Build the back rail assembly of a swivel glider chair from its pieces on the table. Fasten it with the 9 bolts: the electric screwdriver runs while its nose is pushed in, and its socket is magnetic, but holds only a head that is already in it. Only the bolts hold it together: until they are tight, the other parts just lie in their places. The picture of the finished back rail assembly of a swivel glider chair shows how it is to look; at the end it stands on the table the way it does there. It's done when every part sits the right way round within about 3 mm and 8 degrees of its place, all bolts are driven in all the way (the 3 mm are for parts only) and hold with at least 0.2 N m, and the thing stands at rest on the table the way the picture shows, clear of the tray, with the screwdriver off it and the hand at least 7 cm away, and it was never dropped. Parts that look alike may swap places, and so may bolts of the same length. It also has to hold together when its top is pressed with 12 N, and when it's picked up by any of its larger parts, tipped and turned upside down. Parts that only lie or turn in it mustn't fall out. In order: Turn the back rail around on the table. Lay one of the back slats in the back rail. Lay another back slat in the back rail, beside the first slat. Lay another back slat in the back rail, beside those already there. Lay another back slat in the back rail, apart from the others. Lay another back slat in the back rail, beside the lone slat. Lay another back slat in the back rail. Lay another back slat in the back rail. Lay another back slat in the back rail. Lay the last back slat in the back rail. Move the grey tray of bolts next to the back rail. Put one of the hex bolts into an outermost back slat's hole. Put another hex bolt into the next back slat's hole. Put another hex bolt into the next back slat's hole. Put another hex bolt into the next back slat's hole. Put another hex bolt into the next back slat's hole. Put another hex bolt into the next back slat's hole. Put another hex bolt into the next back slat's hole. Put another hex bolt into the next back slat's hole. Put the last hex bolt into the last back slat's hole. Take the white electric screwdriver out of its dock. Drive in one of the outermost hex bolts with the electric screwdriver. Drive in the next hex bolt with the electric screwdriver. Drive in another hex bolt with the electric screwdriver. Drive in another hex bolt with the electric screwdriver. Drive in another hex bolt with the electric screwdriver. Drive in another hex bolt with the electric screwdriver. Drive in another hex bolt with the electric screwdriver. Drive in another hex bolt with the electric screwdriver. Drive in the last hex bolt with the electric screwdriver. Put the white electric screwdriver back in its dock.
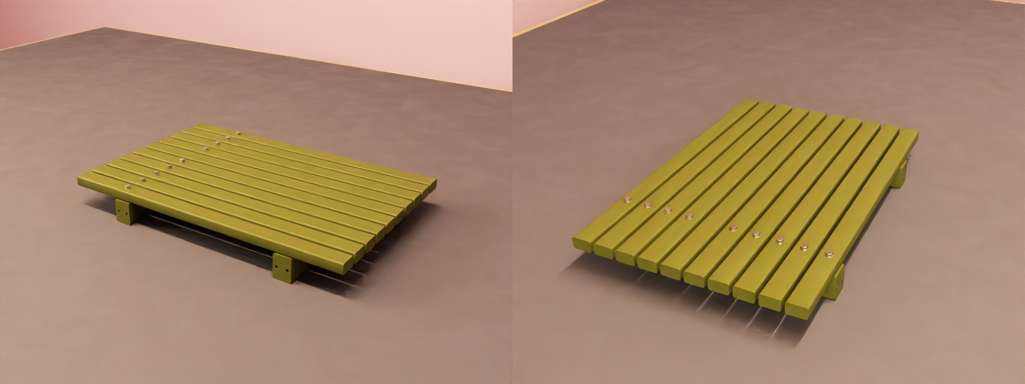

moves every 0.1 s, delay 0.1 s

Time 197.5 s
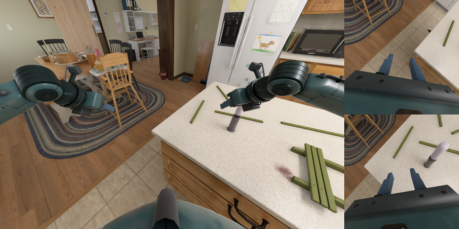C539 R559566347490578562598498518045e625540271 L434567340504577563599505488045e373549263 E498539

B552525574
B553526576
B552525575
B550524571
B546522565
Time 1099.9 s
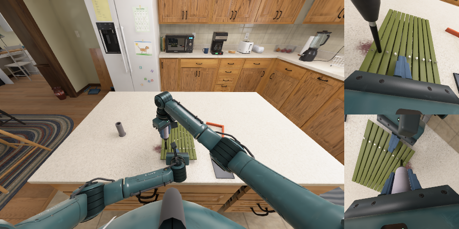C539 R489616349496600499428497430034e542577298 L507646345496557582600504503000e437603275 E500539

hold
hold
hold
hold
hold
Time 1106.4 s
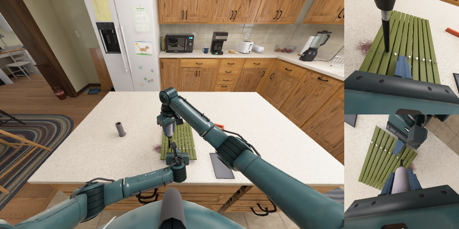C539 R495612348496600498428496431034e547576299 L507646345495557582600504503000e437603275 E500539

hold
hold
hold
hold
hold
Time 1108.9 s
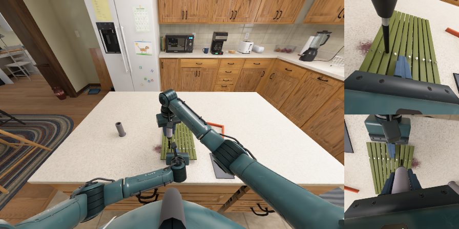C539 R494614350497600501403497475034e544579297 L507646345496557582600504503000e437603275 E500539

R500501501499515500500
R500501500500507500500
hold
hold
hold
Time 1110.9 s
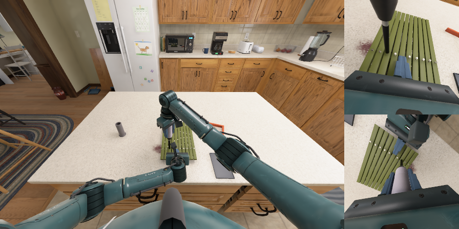C539 R494615349497600499428497431034e547577298 L507646345496557582600504503000e437603275 E500539

R501505500
hold
hold
hold
R501505500
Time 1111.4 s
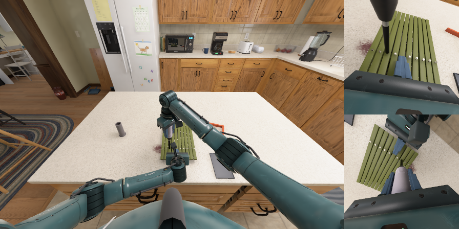C539 R494615349497600499428497431034e547578298 L507646345495557582600504503000e437603275 E500539

hold
hold
hold
hold
R501505500
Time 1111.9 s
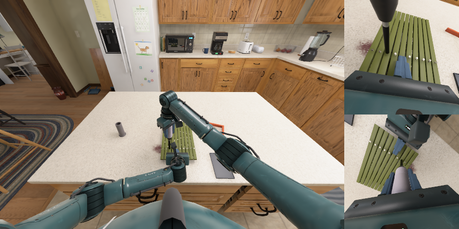C539 R494615349497600499428497431034e547578298 L507646345495557582600504503000e437603275 E500539

hold
hold
hold
R501505500
hold
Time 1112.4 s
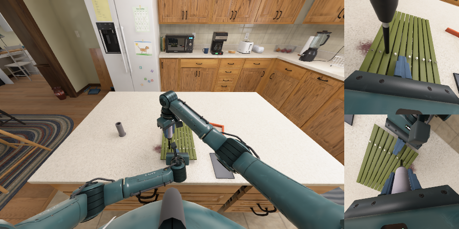C539 R494616349496600499428497431034e547578298 L507646345495557582600504503000e437603275 E500539

hold
R500505500
hold
hold
R501505500
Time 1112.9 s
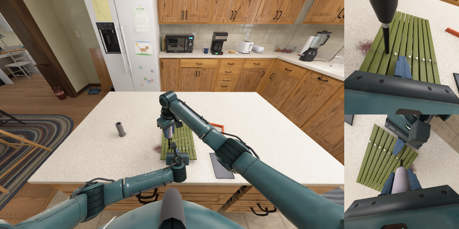C539 R494616349497600499428497431034e547578298 L507646345495557582600504503000e437603275 E500539

hold
hold
hold
hold
hold
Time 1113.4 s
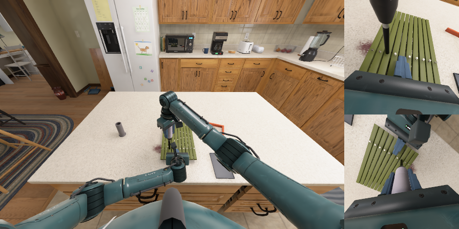C539 R494616349497600499428497431034e547578298 L507646345495557582600504503000e437603275 E500539

R501505500
hold
hold
R500505500
hold
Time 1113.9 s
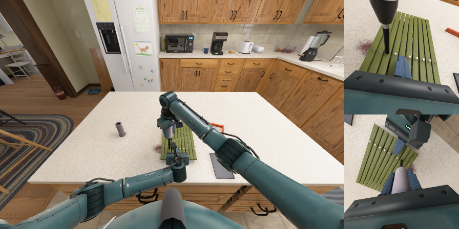C539 R494616349496600499428497431034e547578298 L507646345496557582600504503000e437603275 E500539

hold
R501505500
hold
hold
hold
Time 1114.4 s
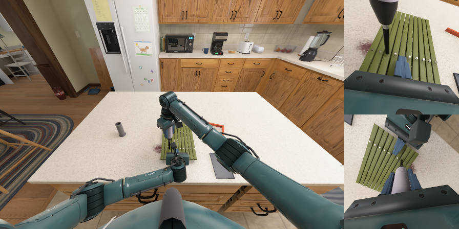C539 R494616349497600499428497431034e547578298 L507646345495557582600504503000e437603275 E500539

hold
hold
hold
R501505500
hold
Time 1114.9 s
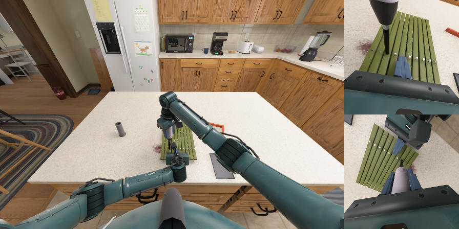C539 R494616349497600499428497431034e547578298 L507646345495557582600504503000e437603275 E500539

hold
hold
hold
hold
Re478516485
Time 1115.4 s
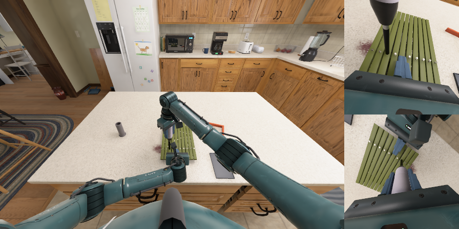C539 R494617349496600499428497431034e547578298 L507646345496557582600504503000e437603275 E500539

hold
R500503499
R501499500
R500494500
R500490500e504494505
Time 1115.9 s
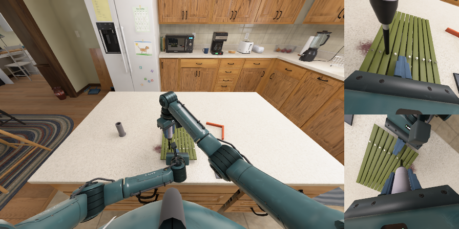C539 R494616349496600499428497431034e541582294 L507646345495557582600504503000e437603275 E500539

R501487499
R503488500e505493506
R507494501
R511498501
R511500500
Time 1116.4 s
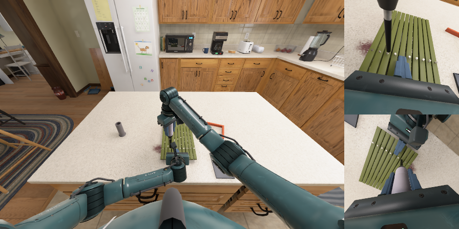C539 R496611349497600498428497431034e544579296 L507646345496557582600504503000e437603275 E500539

R508501500
R504501501
hold
hold
R500499500
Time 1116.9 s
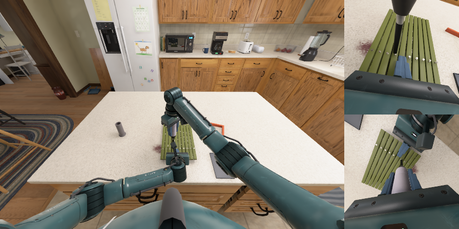C539 R499612349497600498428497431034e547580296 L507646345496557582600504503000e437603275 E500539

hold
hold
hold
hold
hold
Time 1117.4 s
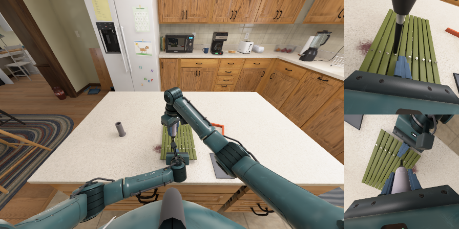C539 R499612349497600498428497431034e547580296 L507646345496557582600504503000e437603275 E500539

hold
hold
hold
hold
hold
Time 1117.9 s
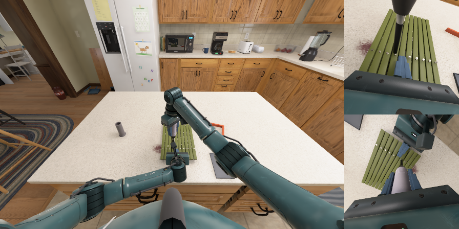C539 R499612349497600498428497431034e547580296 L507646345496557582600504503000e437603275 E500539

hold
hold
hold
hold
hold
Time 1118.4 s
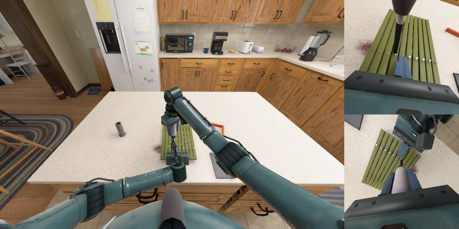C539 R499612349497600498428497431034e547580296 L507646345496557582600504503000e437603275 E500539

hold
hold
hold
hold
hold
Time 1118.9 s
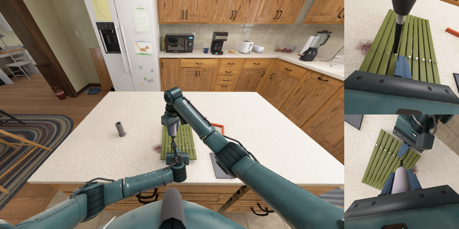C539 R499612349497600498428497431034e547580296 L507646345496557582600504503000e437603275 E500539

hold
hold
R501501500
R502503500
R501504500
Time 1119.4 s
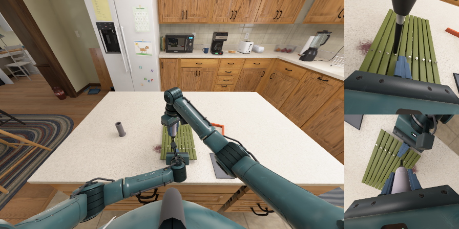C539 R500612348497600498428497431034e547581296 L507646345496557582600504503000e437603275 E500539

R500503501
R500502501
R500501500500503500500
R500502500500510500500
R500502500500516500500
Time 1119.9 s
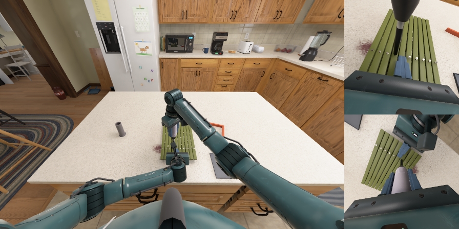C539 R500613349497600499427497432034e547581295 L507646345496557582600504503000e437603275 E500539

R500502500500519500500
R500502500499520500500
R500501500499519500500
R500501500499519500500
R500501500500519500500
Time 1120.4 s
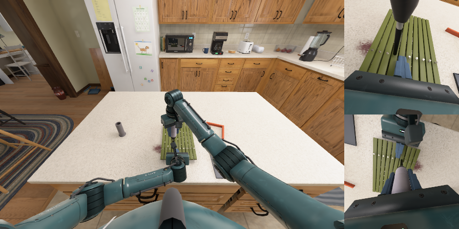C539 R499614349496600500409496460034e545583294 L507646345496557582600504503000e437603275 E500539

R499501500499519500500
R499501500499519500500
R499501501499517500500
R500501500500510500500
R500501500
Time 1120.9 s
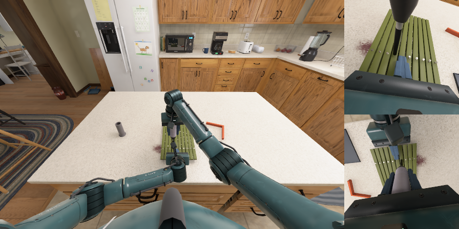C539 R499614350497600501400497493034e542584293 L507646345495557582600504503000e437603275 E500539

hold
hold
hold
R500502500499495500500
R500503500499487500500
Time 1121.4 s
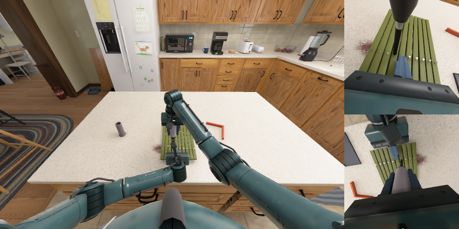C539 R499614350497600502400497496034e542584292 L507646345496557582600504503000e437603275 E500539

R500504500499482500500
R500504500499481500500
R500504500499480500500
R500504500499480500500
R501505500499480500500
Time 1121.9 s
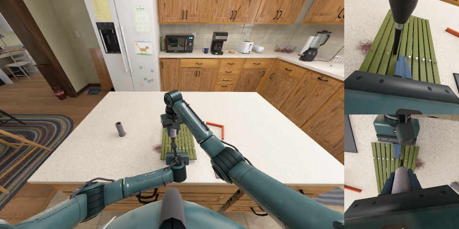C539 R499614350497600501406497467034e544583294 L507646345496557582600504503000e437603275 E500539

R501505500499480500500
R501504500499480500500
R501504500499481500500
R501504500499485500500
hold
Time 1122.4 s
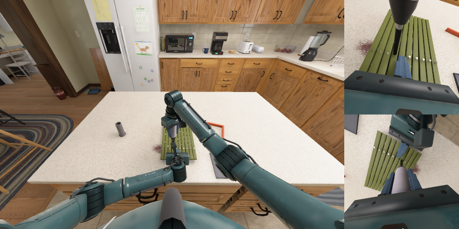C539 R499615349496600499424497436034e547582295 L507646345496557582600504503000e437603275 E500539

R500505500
hold
hold
hold
R500505500
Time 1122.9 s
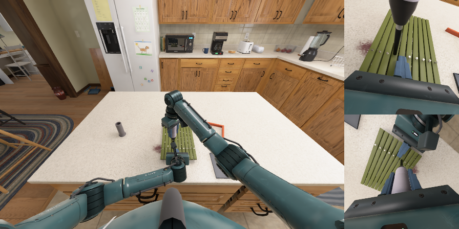C539 R500615349496600499428497431034e547582295 L507646345495557582600504503000e437603275 E500539

hold
R500505500499499500500
hold
hold
hold
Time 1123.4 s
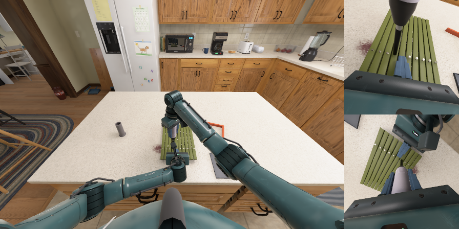C539 R499615349497600499428497430034e547582295 L507646345495557582600504503000e437603275 E500539

hold
R501505500
hold
hold
R500505500
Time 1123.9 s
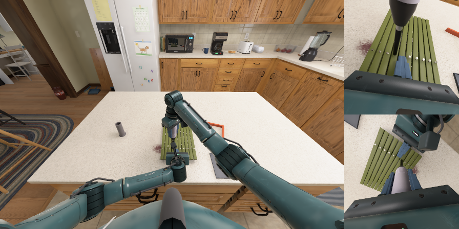C539 R500615349496600499428497430034e547582295 L507646345495557582600504503000e437603275 E500539

hold
hold
hold
R500505500
hold
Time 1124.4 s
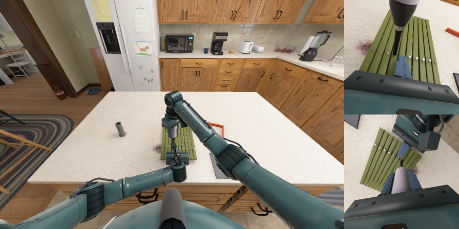C539 R500615349496600499428497430034e547582295 L507646345495557582600504503000e437603275 E500539

hold
hold
R500505499
hold
hold
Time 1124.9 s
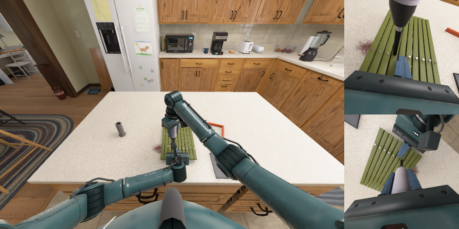C539 R500616349497600499428497430034e547582295 L507646345495557582600504503000e437603275 E500539

R501505500
hold
hold
R500505500
hold
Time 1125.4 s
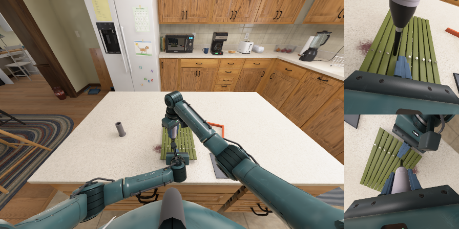C539 R500616349496600499428497430034e547582295 L507646345495557582600504503000e437603275 E500539

R500505500
hold
hold
hold
R500505500
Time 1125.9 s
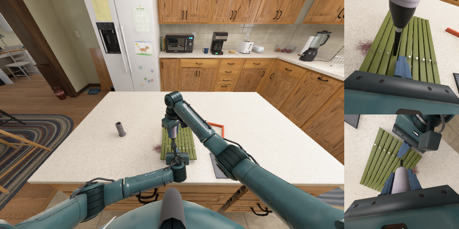C539 R500616349496600499428497430034e547582295 L507646345495557582600504503000e437603275 E500539

hold
hold
R500505499
hold
hold
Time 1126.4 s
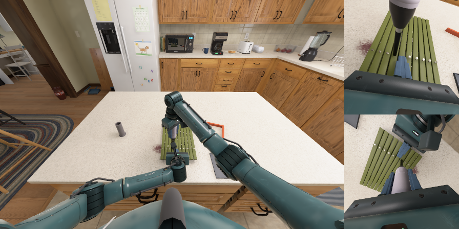C539 R500616349497600499428497430034e547582295 L507646345495557582600504503000e437603275 E500539

R501505500
hold
hold
hold
hold
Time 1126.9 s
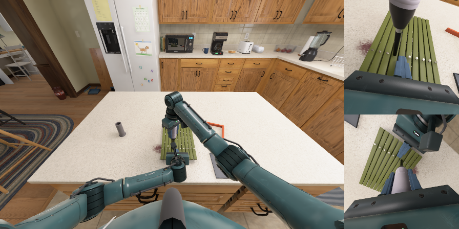C539 R500616349496600499429497430034e547583295 L507646345495557582600504503000e437603275 E500539

Re487507492
R500504500
R500502499
R500498499
R500493500
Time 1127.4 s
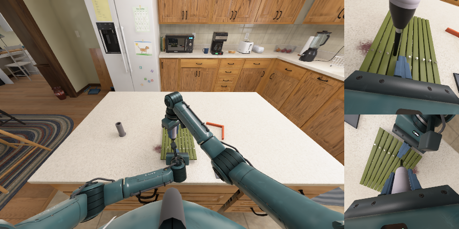C539 R500616349497600499428497430034e544584293 L507646345496557582600504503000e437603275 E500539

R501489500
R501485500
R503489501e506494506
R508495501
R514498501500501500500e516500503
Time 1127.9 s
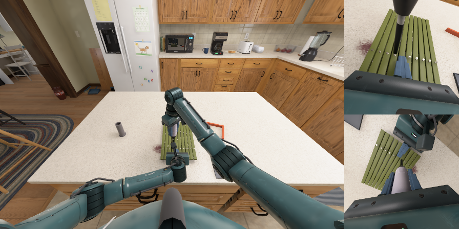C539 R500611348497600498428496430034e545582295 L507646345496557582600504503000e437603275 E500539

R519500500
R520500501e520501501
R516501500499501500500
R510500501
hold
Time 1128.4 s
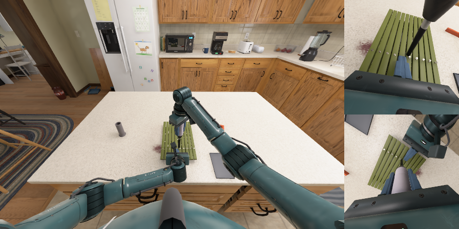C539 R509611348497600498427496431034e553583295 L507646345495557582600504503000e436603275 E500539

R501500501
hold
hold
R500499500
hold
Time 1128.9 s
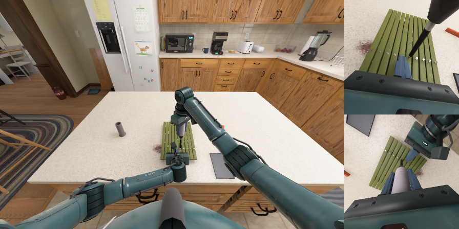C539 R510611349497600498427496432034e554583295 L507646345496557582600504503000e437603275 E500539

hold
hold
hold
hold
hold
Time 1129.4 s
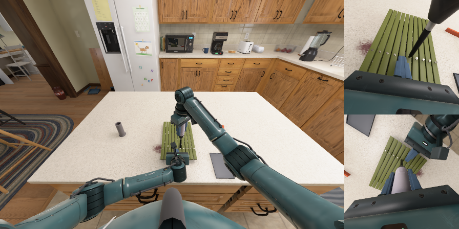C539 R510611349497600498427496432034e554583295 L507646345496557582600504503000e437603275 E500539

hold
hold
hold
hold
hold
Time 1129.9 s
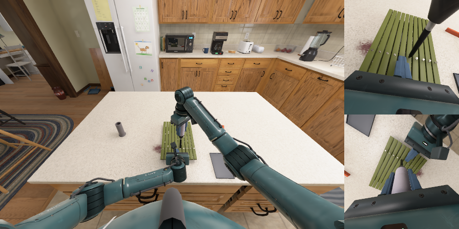C539 R510611349497600498427496432034e554583295 L507646345496557582600504503000e437603275 E500539

hold
hold
hold
hold
hold
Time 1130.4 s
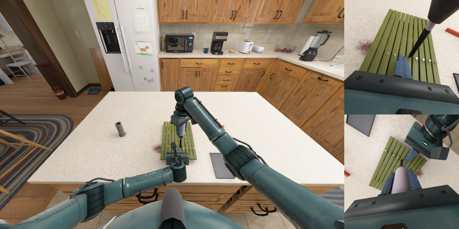C539 R510611349497600498427496432034e554583295 L507646345496557582600504503000e437603275 E500539

hold
hold
hold
hold
R500500500501500500500
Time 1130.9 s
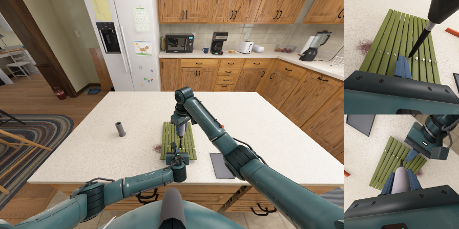C539 R510611349497600498427496432034e554583295 L507646345496557582600504503000e437603275 E500539

R500502500501499500500
R500503500
R500503501501499500500
R500503501
R500502500
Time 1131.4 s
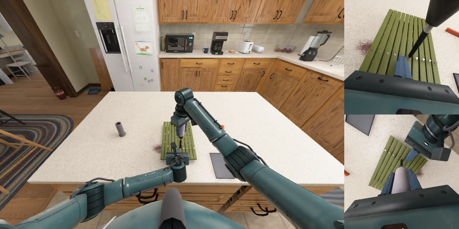C539 R510612349497600499428497431034e555584294 L507646345496557582600504503000e437603275 E500539

R500502500499503500500
R500502500499510500500
R500502500500517500500
R500502500500519500500
R500501500500520499500
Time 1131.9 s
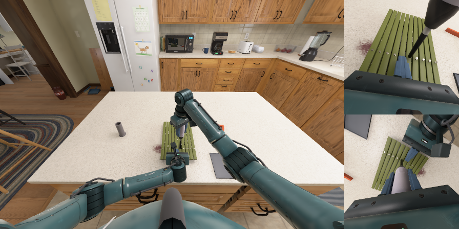C539 R510613349496600500419497441034e554585294 L507646345496557582600504503000e437603275 E500539

R500501501500520499500
R500501501500519500500
R500500500500519501500
R500500500500519500500
R500501501500519500500
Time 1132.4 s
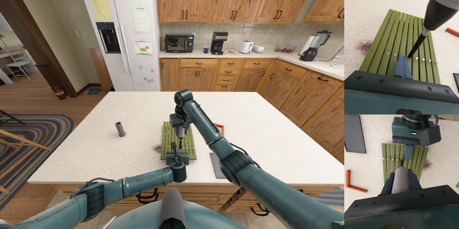C539 R510614349497600501404497474034e550586292 L507646345496557582600504503000e437603275 E500539

R500501501499516500500
R500501500500509500500
R500501500
hold
hold
